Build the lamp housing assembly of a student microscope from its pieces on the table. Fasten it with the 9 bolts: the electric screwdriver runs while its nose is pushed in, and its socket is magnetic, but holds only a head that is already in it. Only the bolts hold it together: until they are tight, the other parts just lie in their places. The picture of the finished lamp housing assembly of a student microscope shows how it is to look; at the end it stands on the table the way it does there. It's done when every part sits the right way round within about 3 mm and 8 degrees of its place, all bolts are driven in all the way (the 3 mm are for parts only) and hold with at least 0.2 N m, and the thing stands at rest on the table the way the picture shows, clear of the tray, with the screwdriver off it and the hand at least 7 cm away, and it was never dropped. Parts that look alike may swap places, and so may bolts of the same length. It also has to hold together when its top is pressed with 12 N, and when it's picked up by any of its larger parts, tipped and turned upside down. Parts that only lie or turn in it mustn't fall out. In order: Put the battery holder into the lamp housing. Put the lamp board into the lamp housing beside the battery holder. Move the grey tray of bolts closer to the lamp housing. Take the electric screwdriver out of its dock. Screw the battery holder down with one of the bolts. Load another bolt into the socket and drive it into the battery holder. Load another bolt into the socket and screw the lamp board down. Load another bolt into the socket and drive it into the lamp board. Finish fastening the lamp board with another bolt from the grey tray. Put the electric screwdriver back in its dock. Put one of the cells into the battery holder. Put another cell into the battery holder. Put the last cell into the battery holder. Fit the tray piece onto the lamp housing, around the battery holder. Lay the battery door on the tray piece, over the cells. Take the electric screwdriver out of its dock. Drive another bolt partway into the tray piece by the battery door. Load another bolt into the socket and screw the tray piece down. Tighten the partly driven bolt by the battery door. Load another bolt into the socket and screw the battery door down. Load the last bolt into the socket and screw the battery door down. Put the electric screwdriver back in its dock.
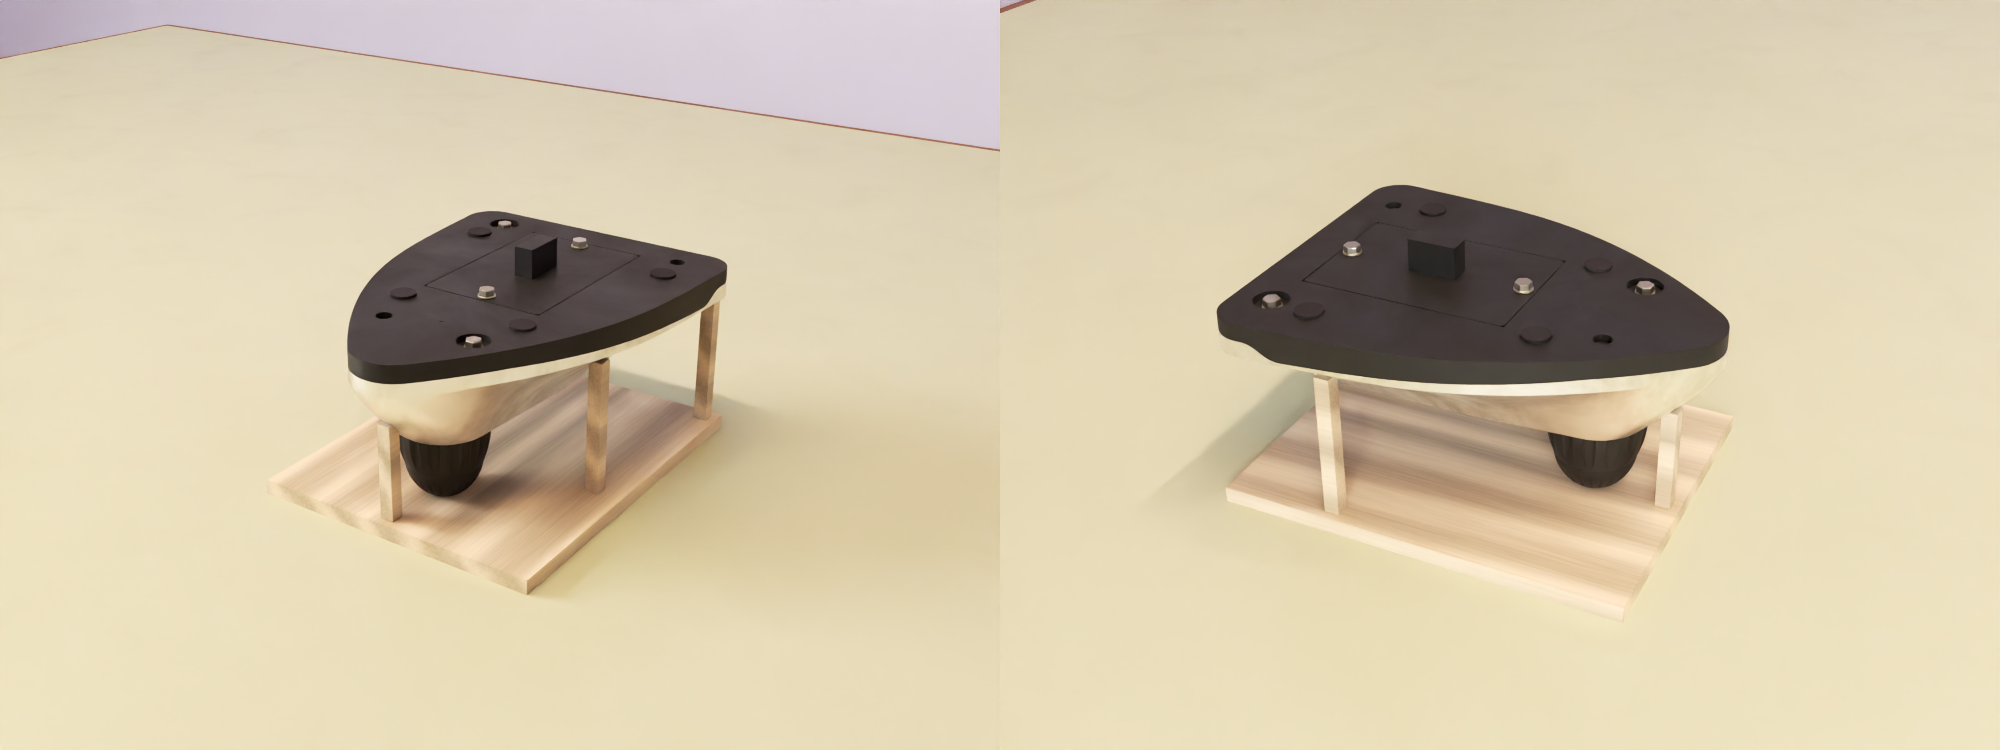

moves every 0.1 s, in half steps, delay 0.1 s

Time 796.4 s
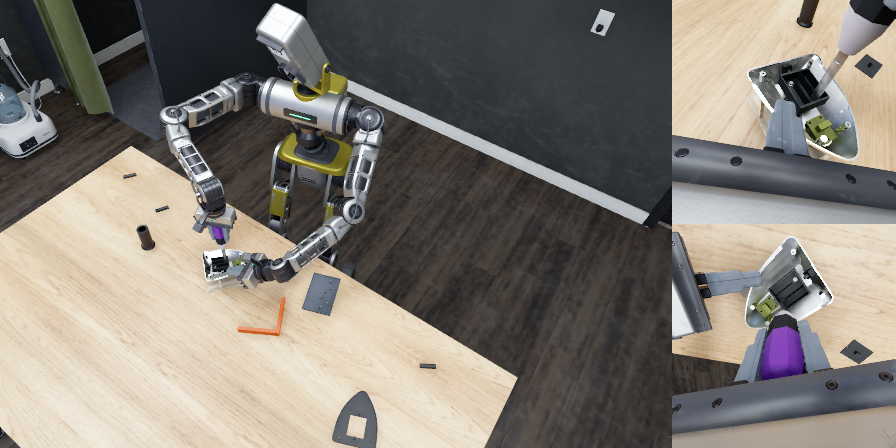C550 R421819498501600499402502517032e384756560 L426844485418549530535501594000e522804518

hold
hold
hold
hold
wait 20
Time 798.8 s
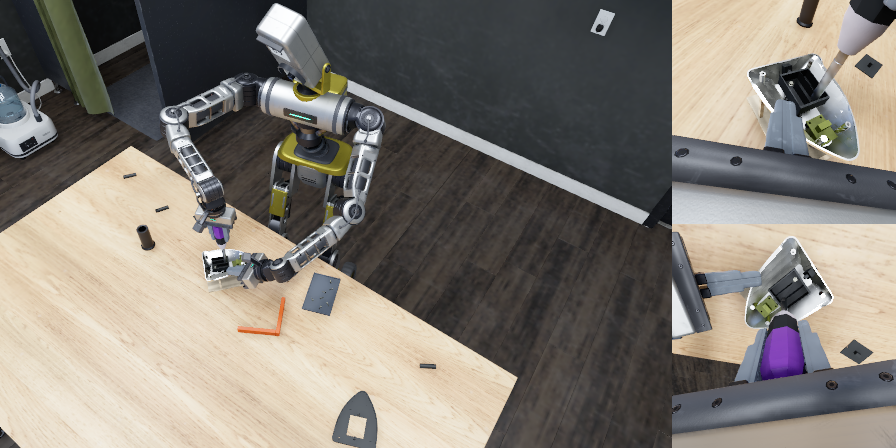C550 R421819498501600499402502517032e384756560 L426844485418549530535501594000e522804518

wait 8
R500502502
R498500502
R498496502
hold
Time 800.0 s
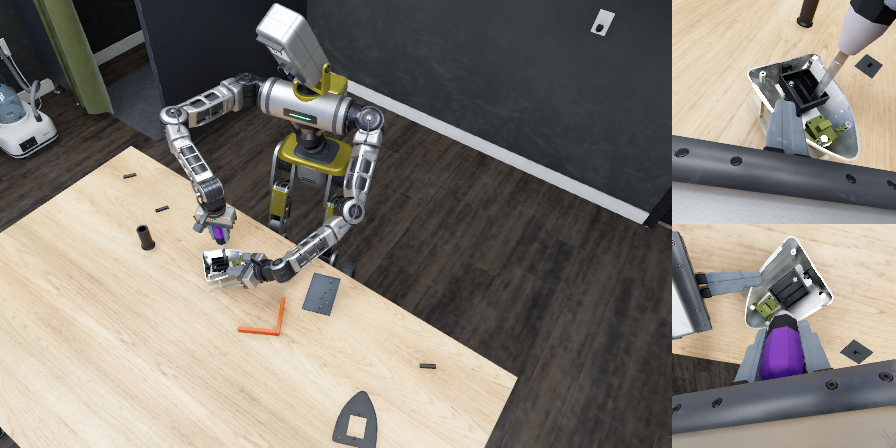C550 R421819498501600499402502517032e384756560 L426844485418549530535501594000e522804518

hold
hold
hold
R498500500
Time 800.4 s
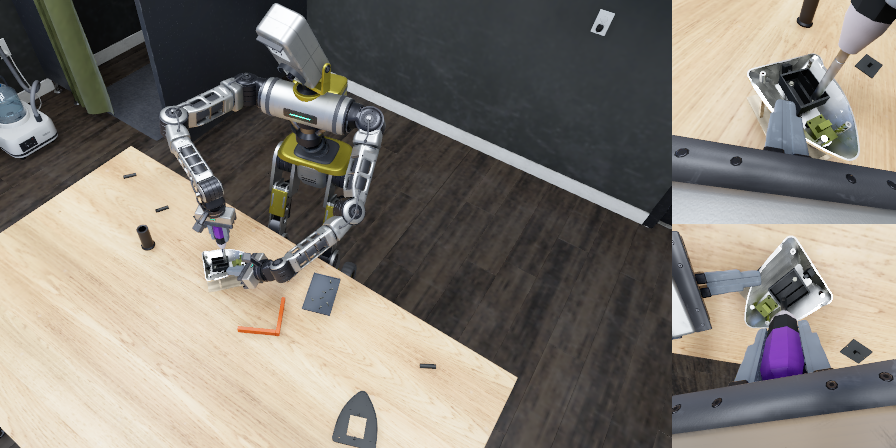C550 R421819498501600499402502517032e384756560 L426844485418549530535501594000e522804518

hold
R500502502
R500502502
hold
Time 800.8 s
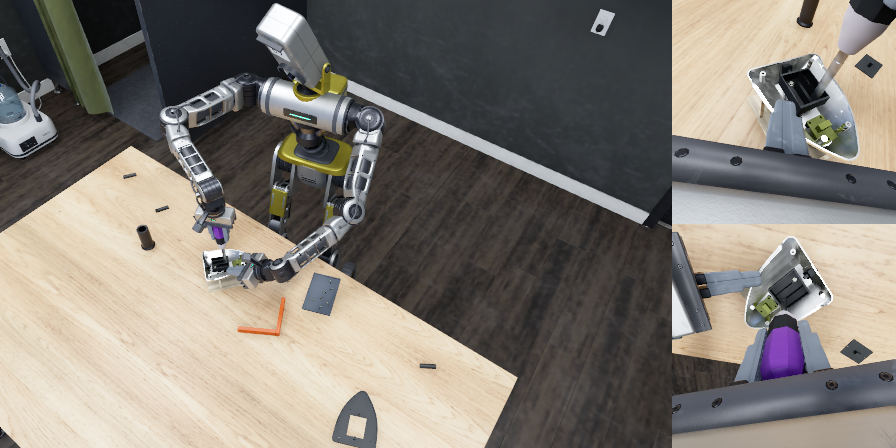C550 R421819498501600499402502517032e384756560 L426844485418549530535501594000e522804518

hold
hold
hold
hold
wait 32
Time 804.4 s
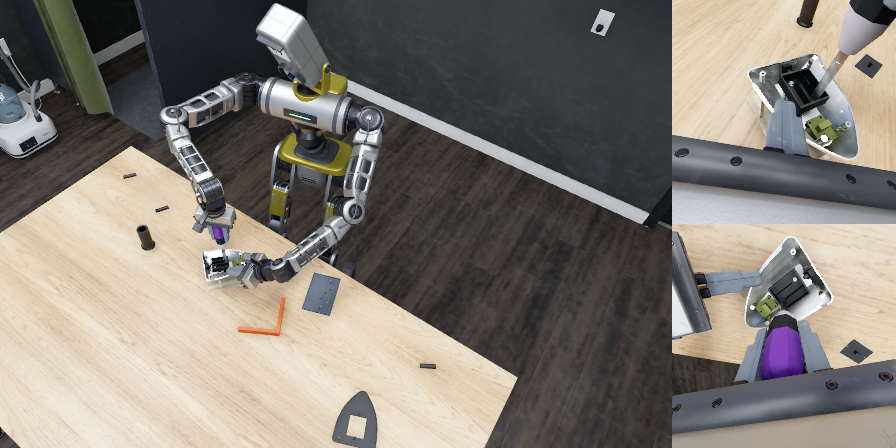C550 R421819498501600499402502517032e384756560 L426844485418549530535501594000e522804518

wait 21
R498500502
R498496502
hold
hold
hold
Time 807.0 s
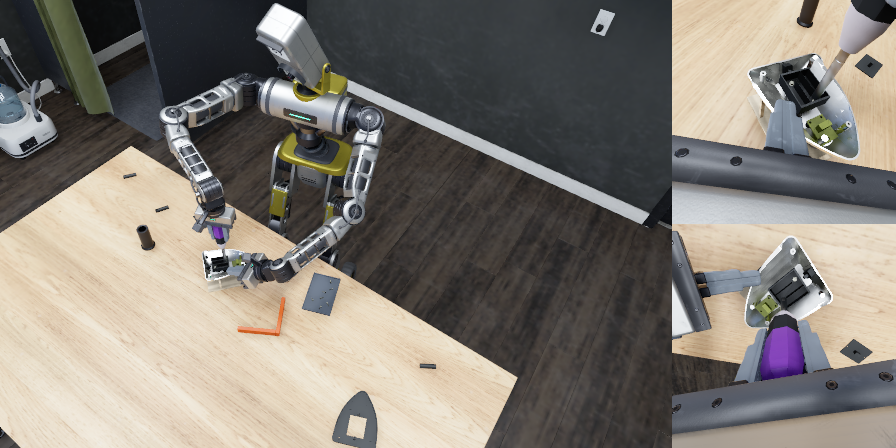C550 R421819498502600499402502517032e384756560 L426844485418549530535501594000e522804518

R500498500
R500500500
hold
R498502502
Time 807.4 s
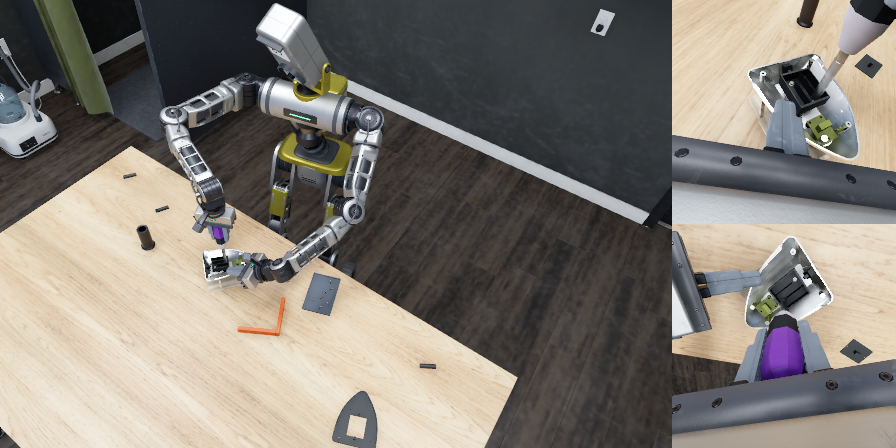C550 R421819498501600500402502517032e384756560 L426844485418549530535501594000e522804518

hold
hold
hold
hold
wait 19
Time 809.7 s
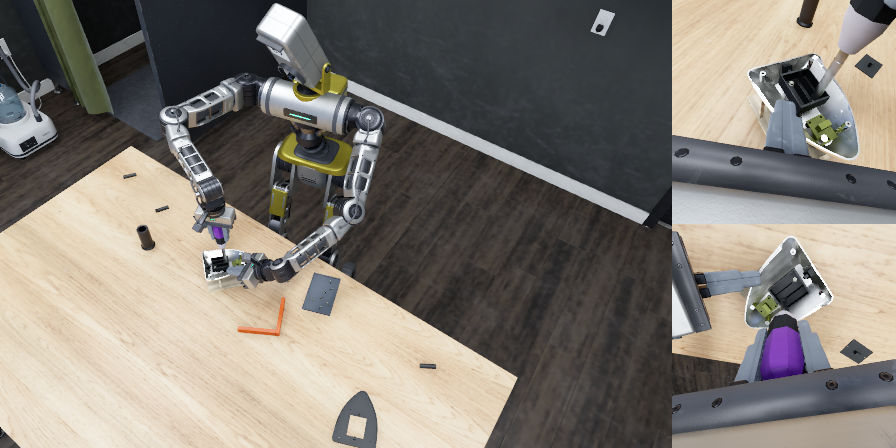C550 R421819498502600499402502517032e384756560 L426844485418549530535501594000e522804518

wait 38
R500500500
R500496500
R498496502
Re502490500
hold
